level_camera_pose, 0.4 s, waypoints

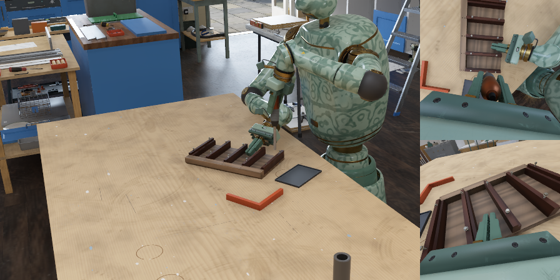R 102 815 1863, -63 46 -62, -70 1 71, 3. L 183 619 1783, -24 95 20, 65 1 76, 30. Base. Camera 1598, -2 38 93, 100 6 0
R525704716437546438430501571003 L546655696476595520565501576030 B500500500

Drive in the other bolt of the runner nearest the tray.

R525705716437547438430501571007 L551656703477595520566500576020
